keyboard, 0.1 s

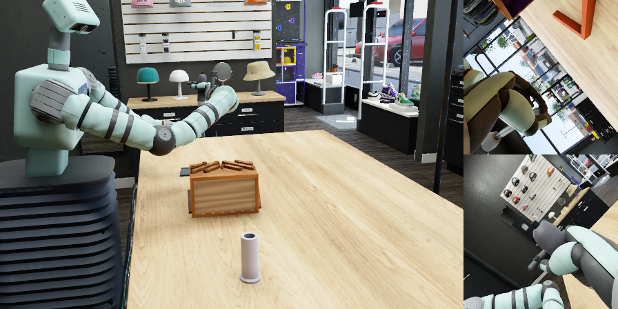R -158 184 1619, -94 -16 31, 31 3 95, 0, tips 11 48 97, 17 24 96, 5 36 64. L -129 365 1614, 57 18 80, -82 0 58, 0, tips 15 -33 90, 16 -44 92, 5 -37 59. Base. Camera 543, -1 27 96, 100 3 0

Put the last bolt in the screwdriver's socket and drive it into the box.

R> d2 s1
